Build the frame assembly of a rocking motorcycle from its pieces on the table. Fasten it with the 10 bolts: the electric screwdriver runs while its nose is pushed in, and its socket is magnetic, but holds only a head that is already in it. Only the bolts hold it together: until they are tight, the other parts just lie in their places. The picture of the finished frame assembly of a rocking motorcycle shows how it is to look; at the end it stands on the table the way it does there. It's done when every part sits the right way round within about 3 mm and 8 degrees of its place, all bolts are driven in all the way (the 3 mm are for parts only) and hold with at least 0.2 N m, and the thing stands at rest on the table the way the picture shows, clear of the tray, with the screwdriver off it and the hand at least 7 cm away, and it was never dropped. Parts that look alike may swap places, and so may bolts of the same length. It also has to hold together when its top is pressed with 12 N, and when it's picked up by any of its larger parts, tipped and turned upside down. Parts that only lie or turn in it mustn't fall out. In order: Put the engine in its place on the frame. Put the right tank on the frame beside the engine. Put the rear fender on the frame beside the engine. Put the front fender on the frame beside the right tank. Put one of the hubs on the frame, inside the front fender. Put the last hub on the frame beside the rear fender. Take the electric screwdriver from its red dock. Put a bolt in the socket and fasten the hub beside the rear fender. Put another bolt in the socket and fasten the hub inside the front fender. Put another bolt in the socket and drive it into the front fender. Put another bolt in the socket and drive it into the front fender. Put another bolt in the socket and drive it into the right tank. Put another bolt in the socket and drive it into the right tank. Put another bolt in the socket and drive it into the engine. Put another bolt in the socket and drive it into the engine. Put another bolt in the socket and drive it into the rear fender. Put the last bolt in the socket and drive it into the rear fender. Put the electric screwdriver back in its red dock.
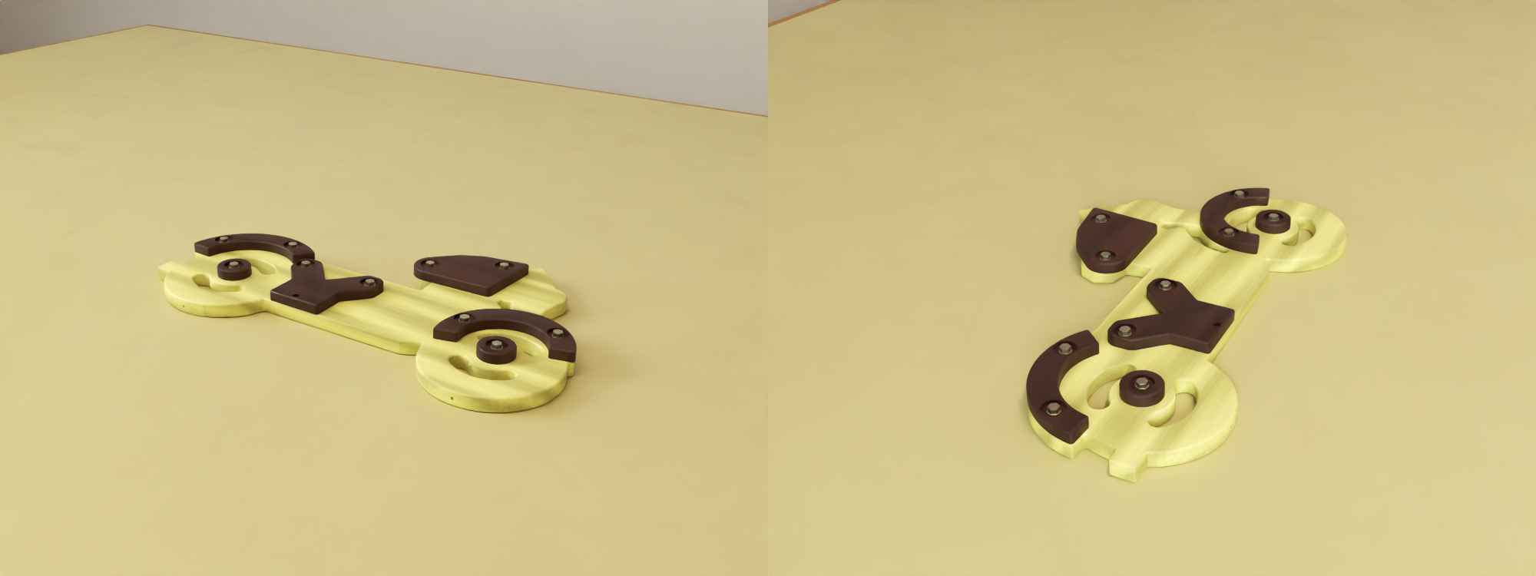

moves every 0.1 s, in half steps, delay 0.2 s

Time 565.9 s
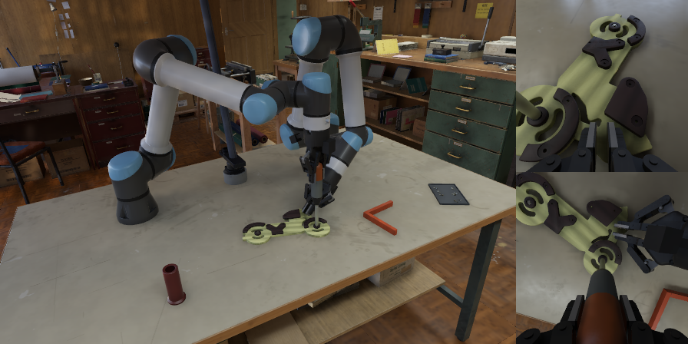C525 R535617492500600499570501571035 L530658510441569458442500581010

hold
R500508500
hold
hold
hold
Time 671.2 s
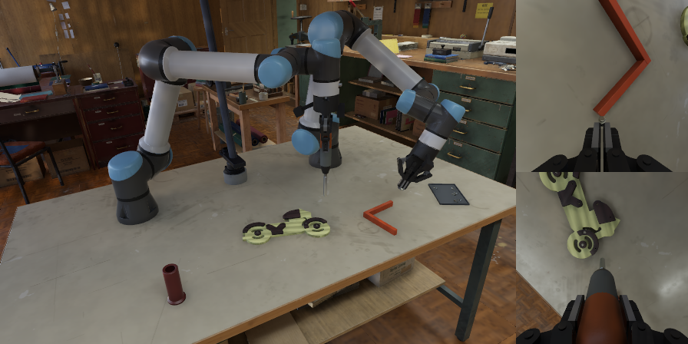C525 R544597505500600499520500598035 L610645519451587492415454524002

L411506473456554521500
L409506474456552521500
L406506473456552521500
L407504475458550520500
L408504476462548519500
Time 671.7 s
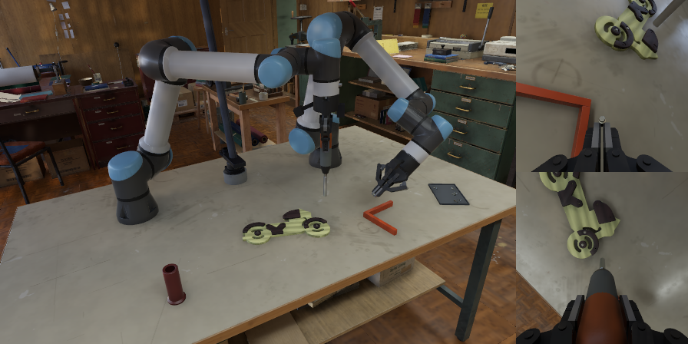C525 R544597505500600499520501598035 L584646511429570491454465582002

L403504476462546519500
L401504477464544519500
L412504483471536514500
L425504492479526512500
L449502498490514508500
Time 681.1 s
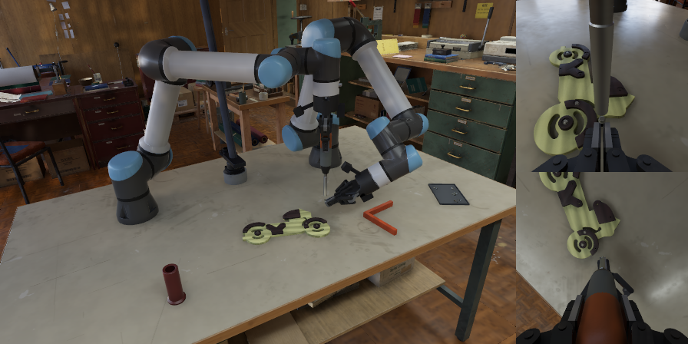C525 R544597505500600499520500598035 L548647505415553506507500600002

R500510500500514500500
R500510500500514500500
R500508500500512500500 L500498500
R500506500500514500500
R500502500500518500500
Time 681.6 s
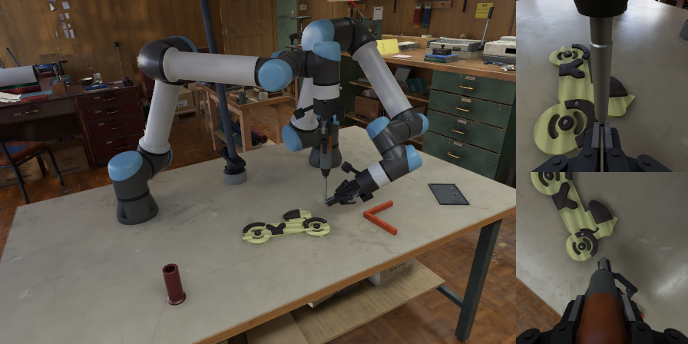C525 R544600505500600499530500595035 L548647505415553506507500600002

R500502500500524500500
R500502500500528500500
R500500500500530500500
R500500500500532500500
R500498500500532500500
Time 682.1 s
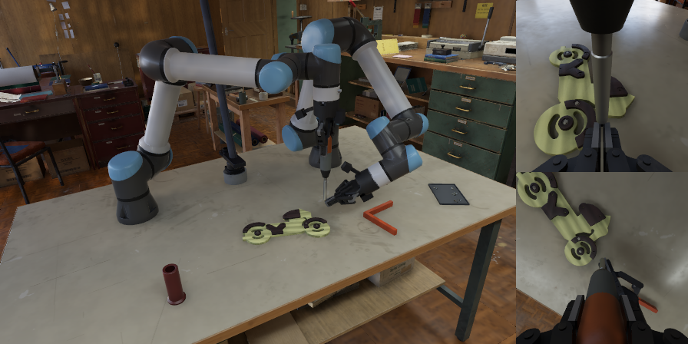C525 R544601505500600500551500586035 L548647505415553506507500600002

R500500500500510500500
R500500500500484500500
R500500500500472500500
R500500500500472500500
R500500500500486500500
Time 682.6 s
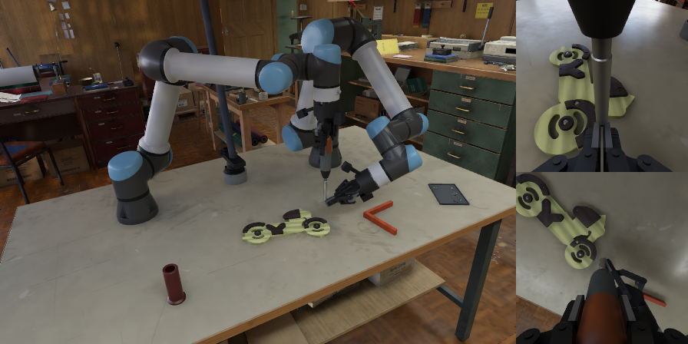C525 R544601505500600500553500585035 L548647505415553506507500600002

R500500500500502500500
R500500500500508500500
hold
hold
hold
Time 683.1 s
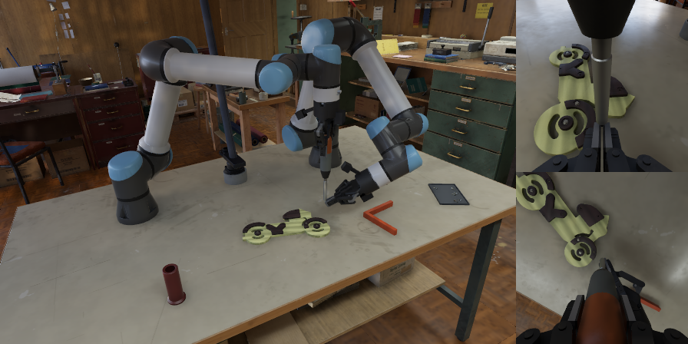C525 R544601505500600500550500586035 L548647505416553506507500600002

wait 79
L500500500500500500504
hold
hold
hold
hold
hold
hold
hold
hold
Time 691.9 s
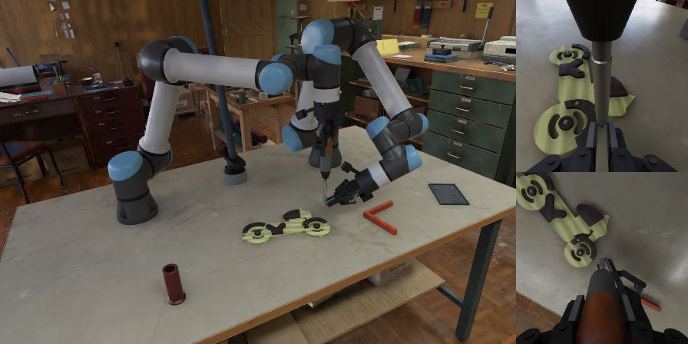C525 R544601505500600500550500586035 L548647505416553506507500600010

R492498501 L512500498
R477498501 L525500500
R456496496 L517498520505494490500
R434494486 L495494548513486475500
R432502479 L475492563516474465500
R440512474 L459494567512464462500
R487524481 L447498556509458465500
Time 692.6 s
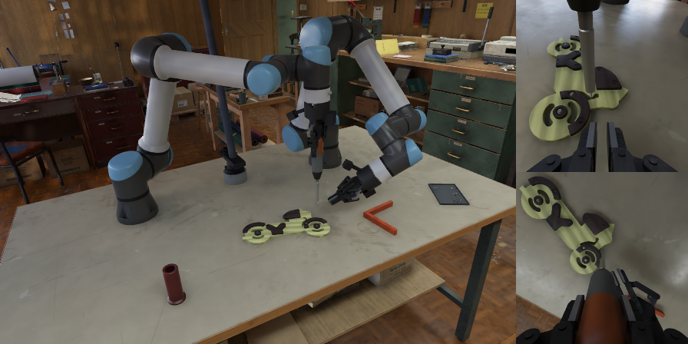C525 R533601503501600500550500586035 L550647511422562504499493600010

R542532494 L438502540504452469500
R565538503 L432508517498448475500
R554532505 L432512493492444484500
R532524502 L434514474487444494500
R513516502 L437516462484446503500
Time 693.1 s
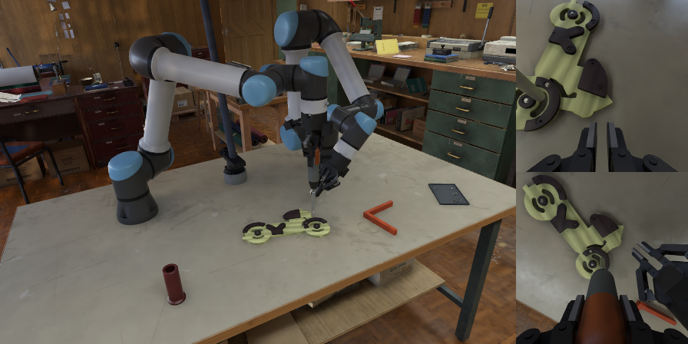C525 R537609500499600500550501586035 L535647521446581478456494590010

R504508499499500498500 L437520458480450511500
L440524459479456518500
R500498500 L454526469482468517500
L473530484489482512500
L489528491
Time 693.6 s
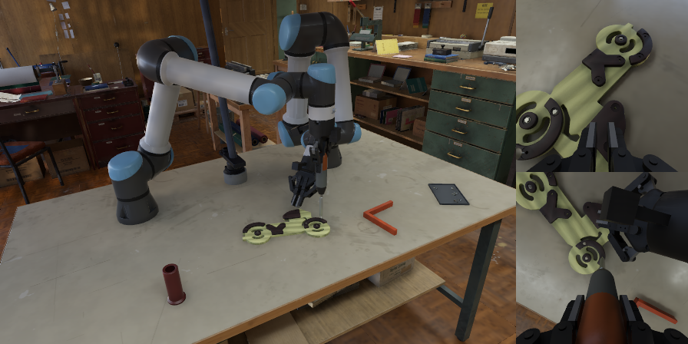C525 R540613500500600499550500586035 L518653511459574446421501561010

R500498500 L497522497
L501514497
L502510499498500501500
hold
hold
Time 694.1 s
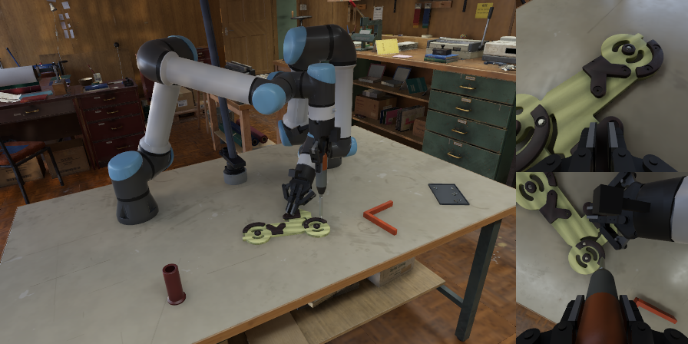C525 R540613500500600499550500586035 L516657509459570441418500557010

hold
hold
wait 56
R499502498
R497506499
R497510499
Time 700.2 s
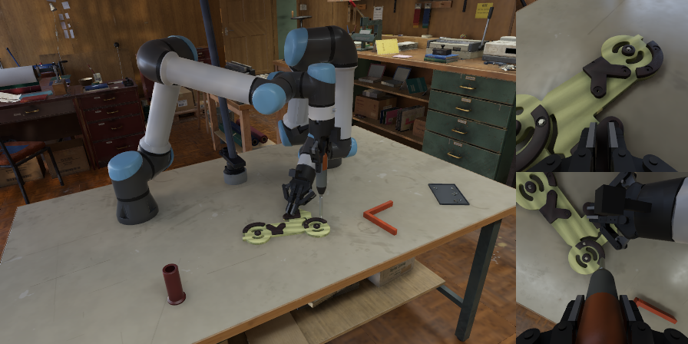C525 R540613500500600499550500586035 L516657509459569440418500557010

R500506500
R500502500
R500500500
hold
hold
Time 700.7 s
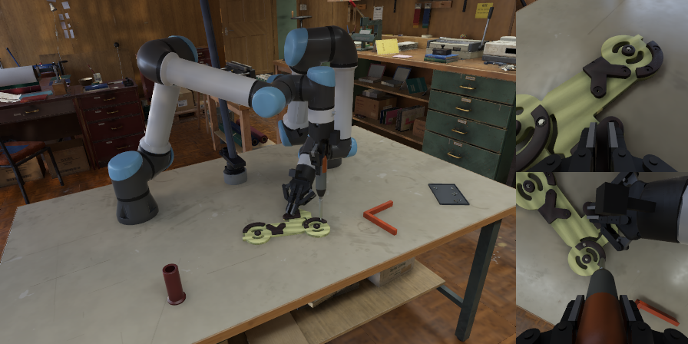C525 R540615500500600499550500586035 L516657509459569440418500557010

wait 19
R500500500
R500502500
R502502499
R502502499
hold
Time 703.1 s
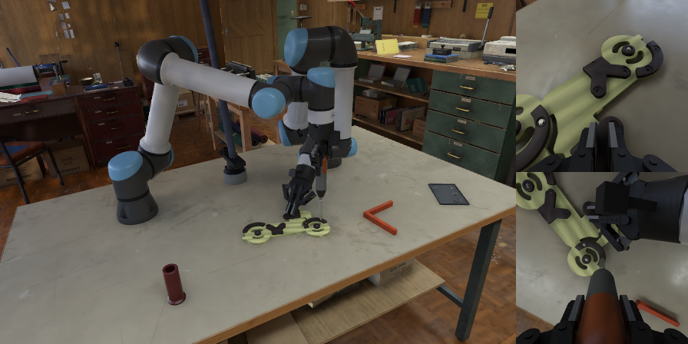C525 R540616500500600499550500586035 L516657509459569440418500557010

R501500502
hold
R499500503
R498500501
R497500499 L499510498
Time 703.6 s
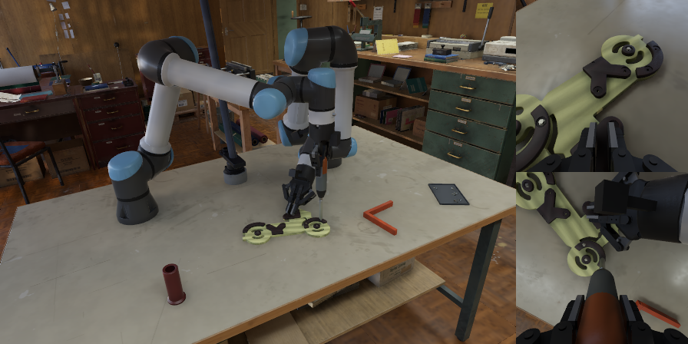C525 R540616500500600499550501586035 L516657509459569440418500557010

R499500498
R501502497
R502504499
R501506502
R501508502
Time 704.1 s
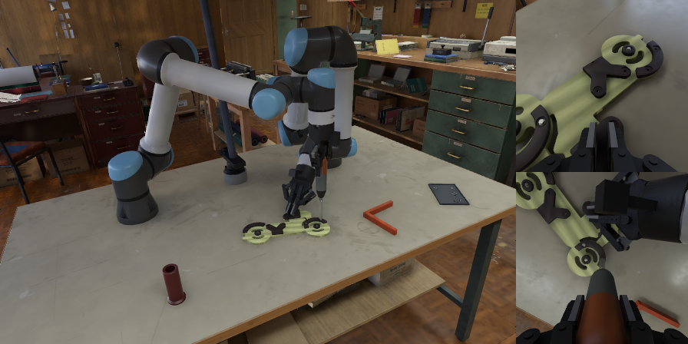C525 R540616500500600500550500586035 L516657509459569440418500557010

R501508502
R500508500
hold
hold
hold
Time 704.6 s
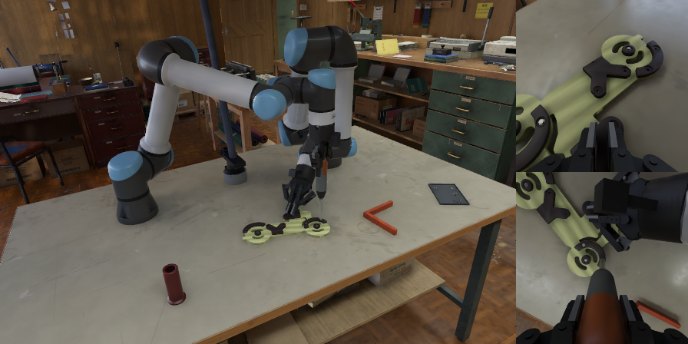C525 R540617500500600499550501586035 L516657509459569440418500557010

hold
hold
hold
hold
hold
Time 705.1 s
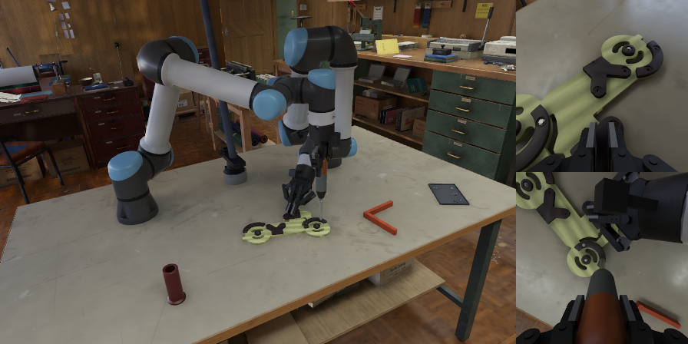C525 R540617500500600499550501586035 L516657509459569440418500557010

hold
R500508500
hold
hold
hold
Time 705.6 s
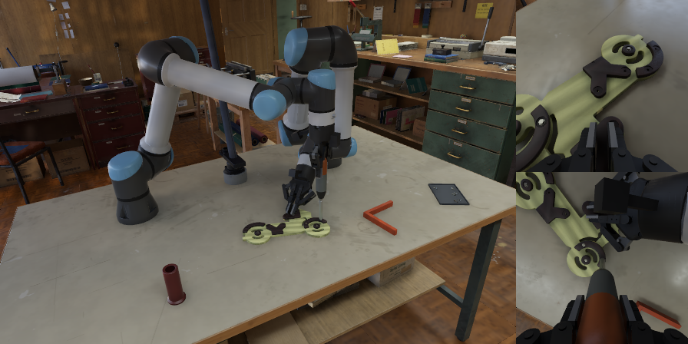C525 R540617500500600499550501586035 L516657509459569440418500557010

hold
hold
hold
hold
hold
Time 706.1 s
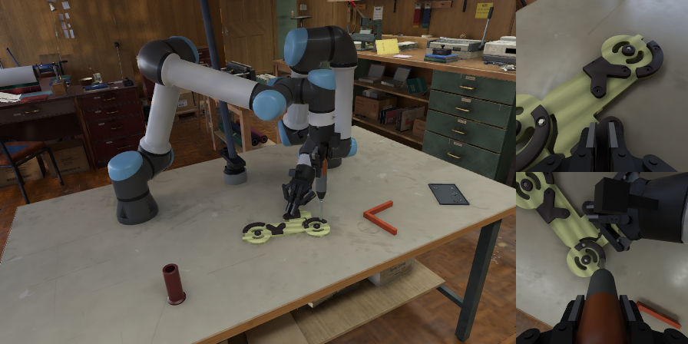C525 R540617500500600499550501586035 L516657509459569440418500557010

hold
hold
R498506501
hold
hold
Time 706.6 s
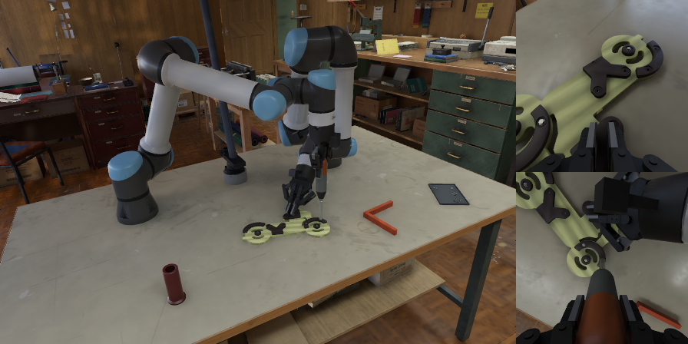C525 R540617500500600499550501586035 L516657509459569440418500557010

R500506500
hold
hold
R500506500
hold
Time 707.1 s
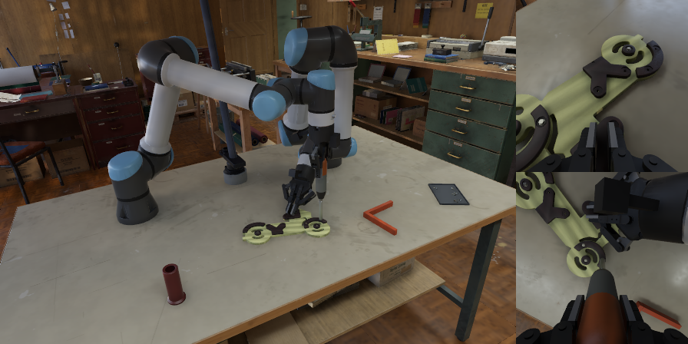C525 R540617500500600499550500586035 L516657509459569440418500557010

hold
hold
R501508502
hold
hold
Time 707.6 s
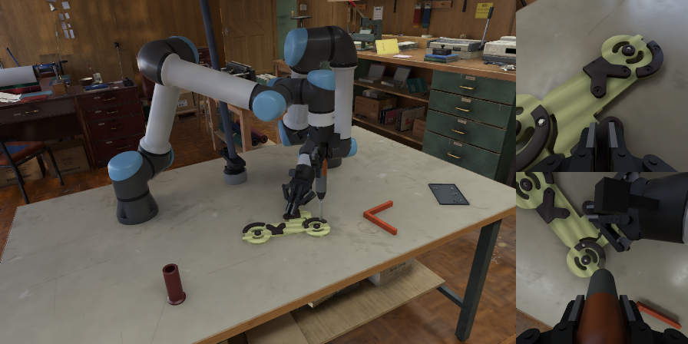C525 R540618500500600499550501586035 L516657509459569440418500557010

hold
hold
hold
hold
R500506500
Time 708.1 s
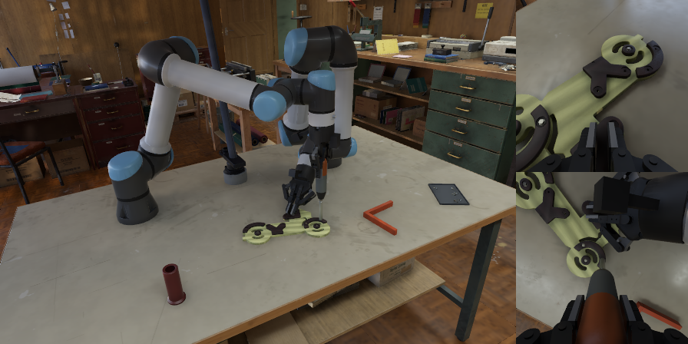C525 R540618500500600499550501586035 L516657509459569440418500557010

hold
hold
hold
hold
hold
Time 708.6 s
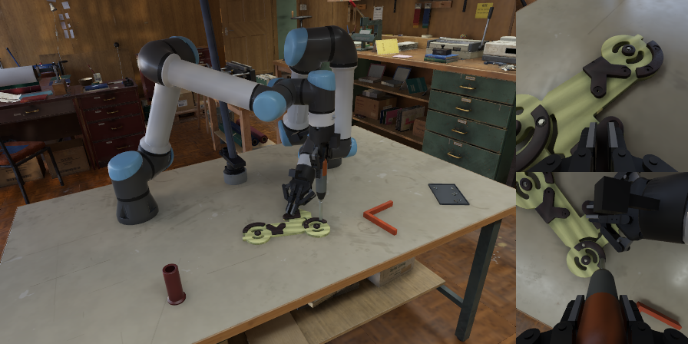C525 R540618500500600499550501586035 L516657509459569440418500557010

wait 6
R498500501
R498496501
R500498500
R500498500
hold
hold
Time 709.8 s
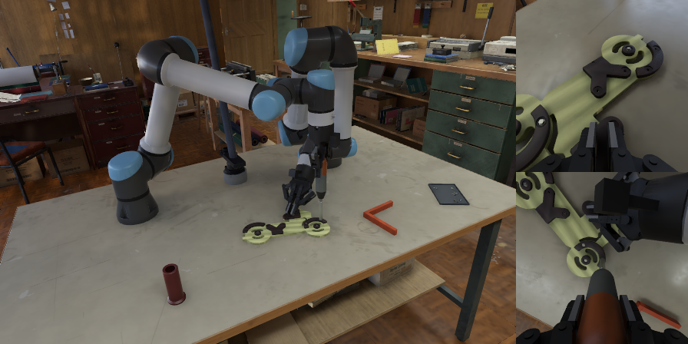C525 R540617500500600499550501586035 L516657509459569440418500557010

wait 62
L499512498
R500496500 L499514498
R500488500
R500478500
R501468497
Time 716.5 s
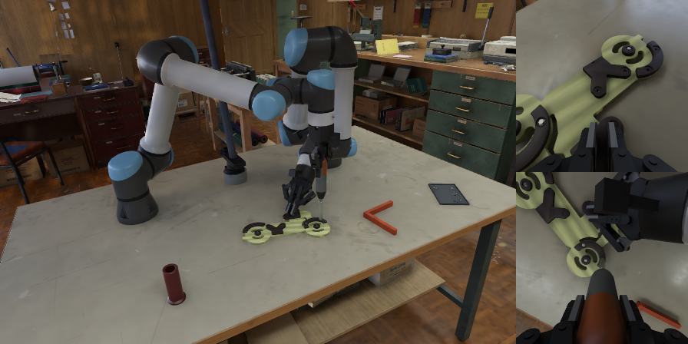C525 R540617500500600499550500586035 L516657509459569440418500557010

R508464491500498500500 L499510498
R521452476500494500500 L502494499
R536444458500490500500 L509474501500502494500
R552446442500486500500 L534450506497506484500
R560454435500484500500 L563442512496508476500
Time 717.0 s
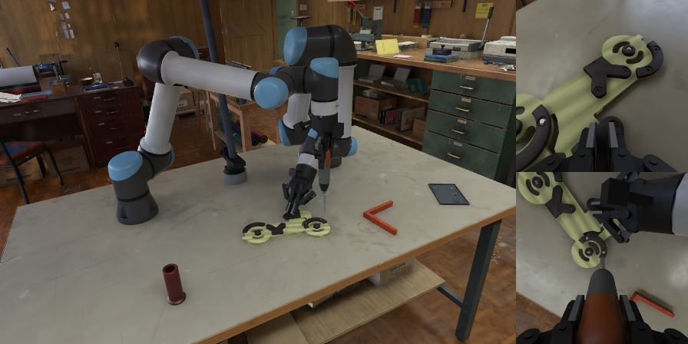C525 R544605495500600499547501588035 L517654510460570440418502557010

R563460436500484500500 L588454517495510472500
R562462452500484500500 L602472520495514468500
R548474505500484500500 L608488520497516465500
R527484561500484500500 L609496522499516465500
R505494589497484499500 L609500522500516462500
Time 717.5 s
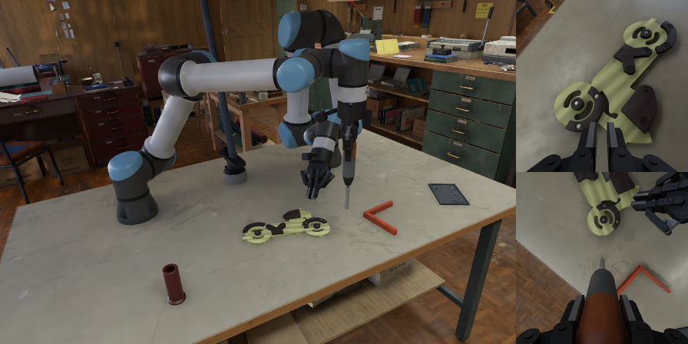C525 R559595484500600500533500594035 L540644514472575440428525565010

R489502592499484498500 L609502522503518459500
R483504582500488500500 L606502521505520460500
R486504564500492500500 L606500519507522459500
R489504544 L606502521510524461500
R493502528502498499500 L609502522510526461500
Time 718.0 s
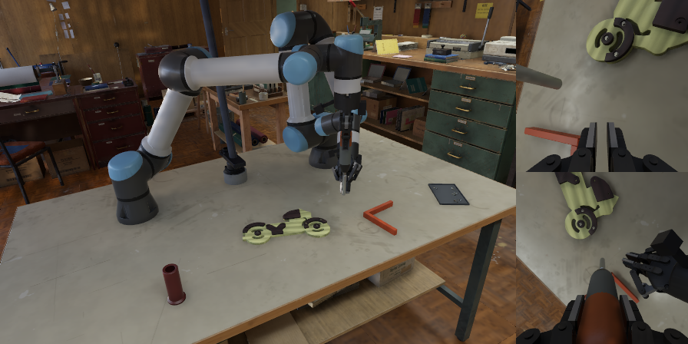C525 R558596504500600499522501598035 L566644519486582444451543575010

R496500512 L607502523513528464500
L605502523516528465500
L607502523516528467500
R500498500 L609502522519530468500
L609500522520532472500
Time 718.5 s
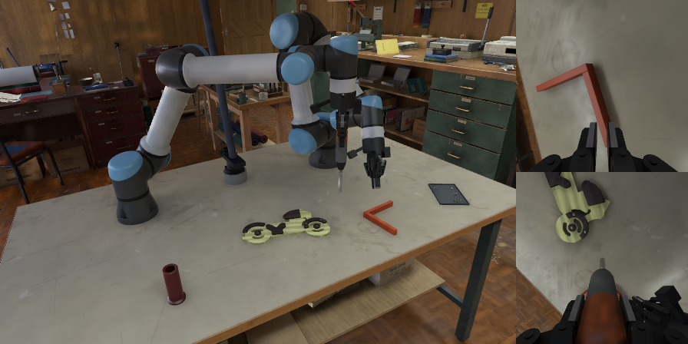C525 R557597509501600499520500598035 L594644525501589454487546588010

L611500522521532474500
L607502523519532476500
L607502523521532480500
L607502523521532482500
L609504522522532484500
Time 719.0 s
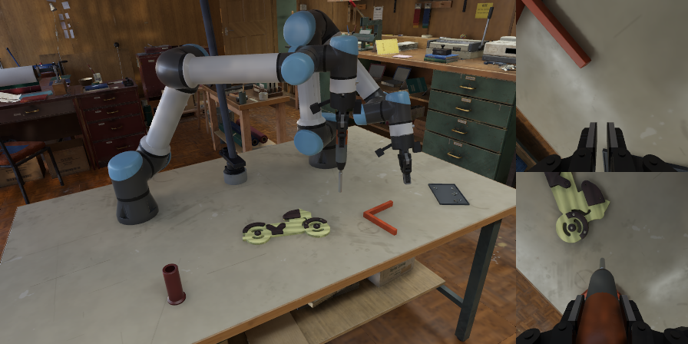C525 R557597509501600499520500598035 L623645531510594467524530593010

L609504522521532488500
L607504523518530492500
L610508524518528492500
L604514522517526494500
L592520517513522495500
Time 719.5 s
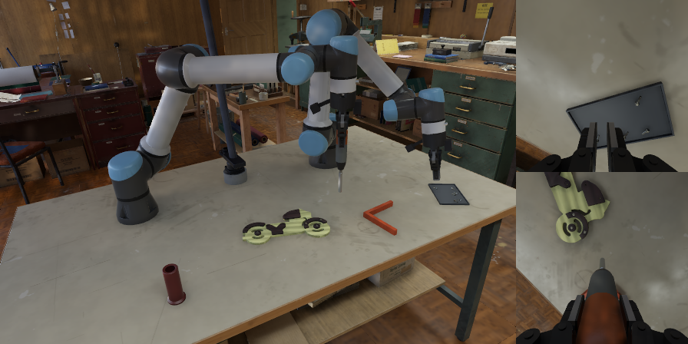C525 R557597509501600499520500598035 L655646537512598483554508583010

L575524515509518497500
L546528510508512497500
L523526505504508499500
L509514501
L502504499
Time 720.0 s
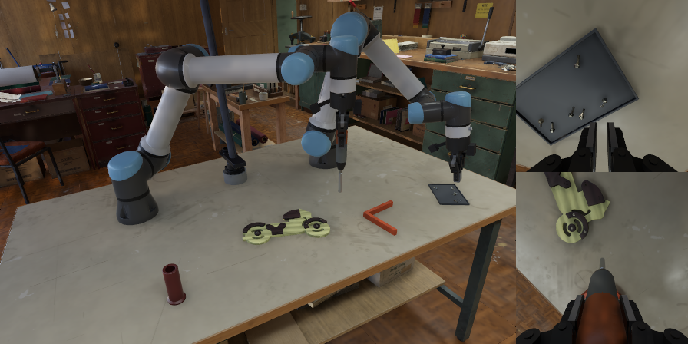C525 R557597509501600499520500598035 L671652541511599489566500575010

hold
hold
hold
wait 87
L500502500502500499496
L500510500502498499500
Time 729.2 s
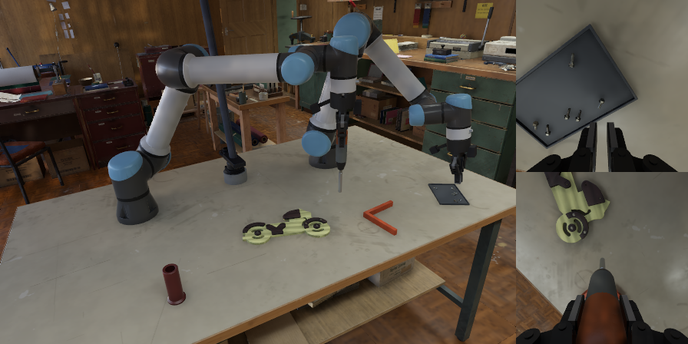C525 R557597509501600499520500598035 L672653541512599489567500574010

L500518500500496500500
L499524503500494500500
L499526503500492500500
L500522500
L500514500
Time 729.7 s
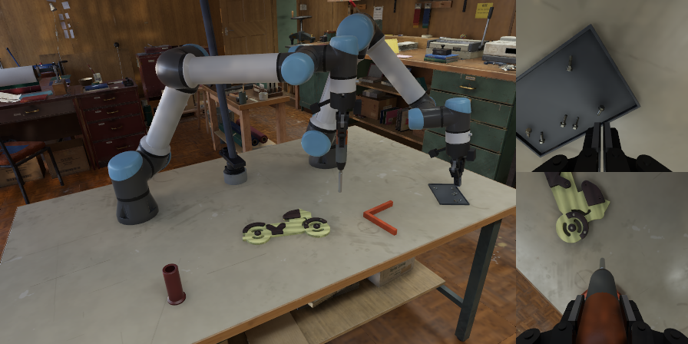C525 R557597509501600499520500598035 L672658541512599491564500577002

L497506503
L493504504
L493500504
L492500507
L492500507
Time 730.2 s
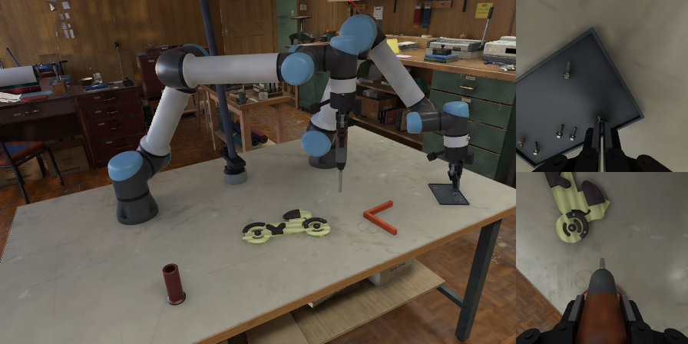C525 R557597509501600499520500598035 L671660541512599490563500578002

L493500504
L494500506500500500497
L492500507500500500503
L491500505
L493500504500502500510
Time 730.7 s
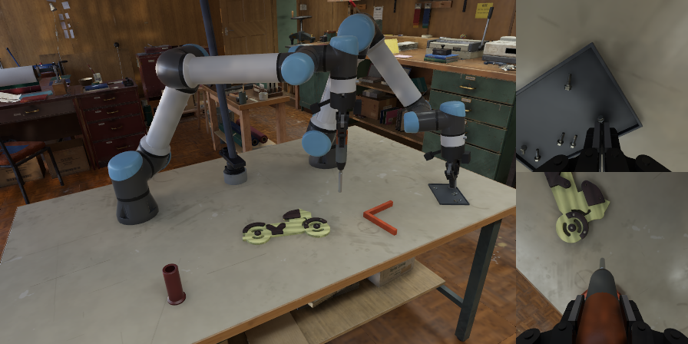C525 R557597509501600499520500598035 L669659543512599490563500578000

L497490503500504500500
L500482500500510500500
L503478495500524500500
L504480492500532500500
L503484495500526500500
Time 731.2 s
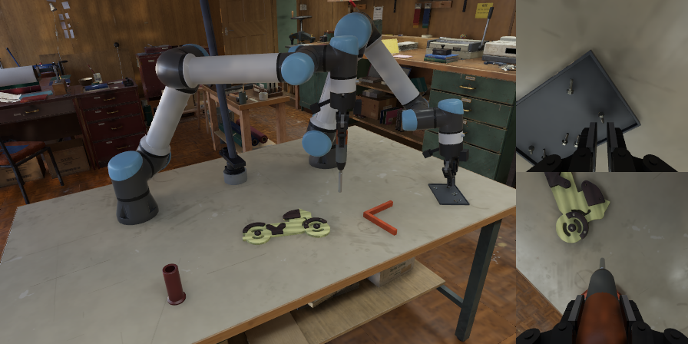C525 R557597509501600499520500598035 L668657544512599489570500571010

L501490497500516500500
L501494497500508500500
hold
hold
hold
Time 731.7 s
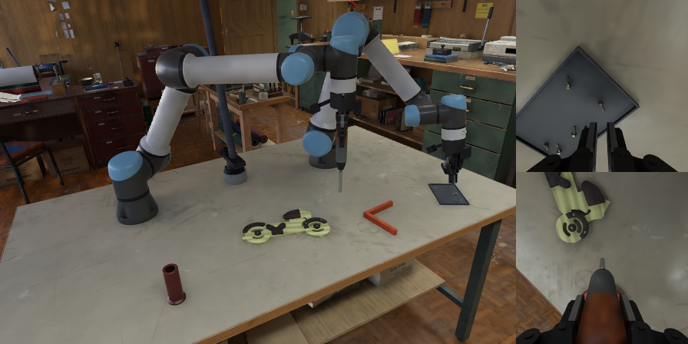C525 R557597509501600499520500598035 L668654543510599488579500561010

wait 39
L501504502500490500500
L501508502500478500500
L499510503500472500500
L499510503500472500500
L499512504500470500500
L501512504500472500500
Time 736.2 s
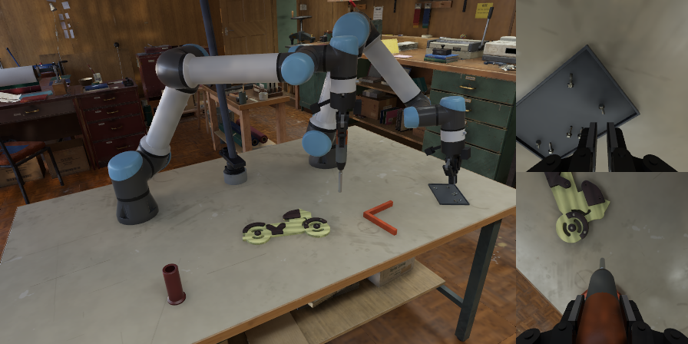C525 R557597509501600499520500598035 L668655543512599489569500573010

L501510502500480500500
L500510500
L500512500
L500512500
L500510500
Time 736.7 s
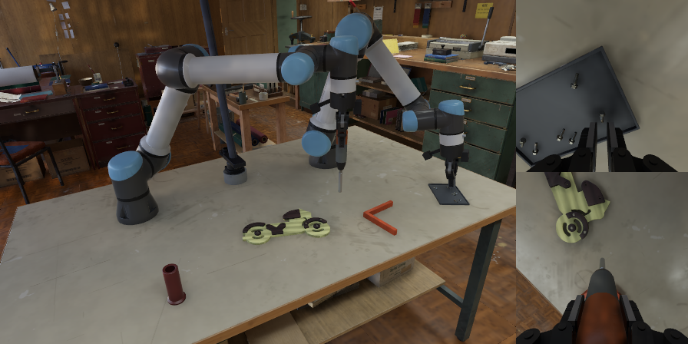C525 R557597509501600499520500598035 L669659544513599492555500583010

L500506500
L500504500
L500504500
L500506500
L500500500
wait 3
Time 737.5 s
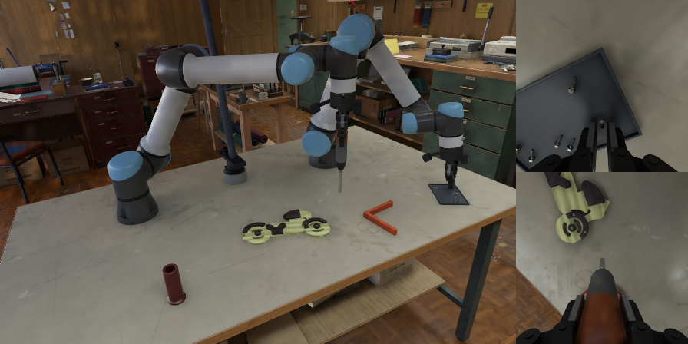C525 R557597509501600499520500598035 L669660544513599492555500583010

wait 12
L500500500500500500490
hold
hold
hold
hold
